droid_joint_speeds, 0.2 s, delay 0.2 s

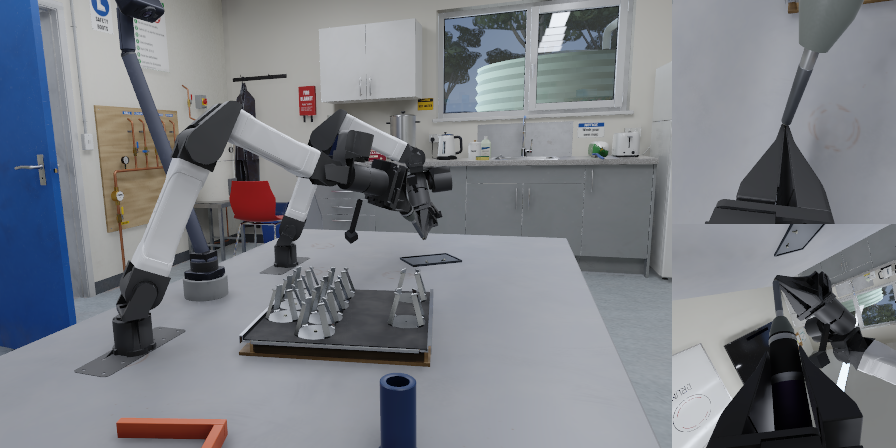R joints 50 26 91 -14 79 7, 416 191 187, 46 86 -22, -85 50 17, 33. L joints -19 21 96 56 55 70, 451 294 102, 28 -52 -81, -95 -3 -31, 1. Camera 672 -941 344, -34 93 -16, 94 34 -3

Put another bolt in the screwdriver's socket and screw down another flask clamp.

[0.02, 0.00, 0.00, 0.02, 0.09, 0.13, 0.69, -0.03, -0.17, 0.31, -0.33, -0.09, 0.17, 1.00]
